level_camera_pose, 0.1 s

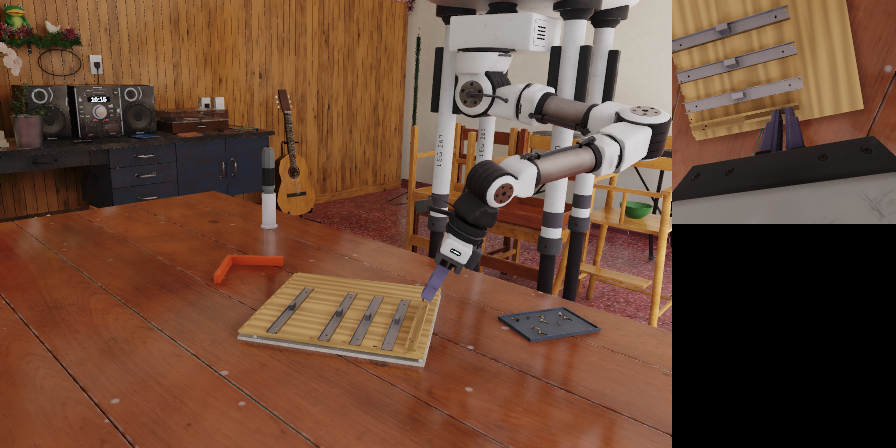R 174 382 932, -39 91 11, 26 0 96, 6. Base. Camera 439, 0 27 96, 100 -2 0
R544596483461591511526500596006 B500500500

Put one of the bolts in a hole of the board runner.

R544597482461591511526500596003
